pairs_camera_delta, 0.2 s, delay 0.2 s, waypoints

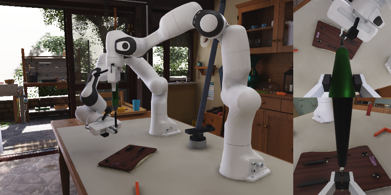R -170 179 1317, 79 33 -51, -58 12 -81, 2. L -161 -47 1277, -1 99 14, 4 -14 99, 33. Camera 487, -1 -99 -14

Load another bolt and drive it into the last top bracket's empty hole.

R: position x=-1 y=-5 z=+0 rotation rx=-0.1 ry=-0.1 rz=+0.0 grip=-1 | L: position x=+0 y=+0 z=+0 rotation rx=-0.3 ry=-21.1 rz=-2.9 grip=-33
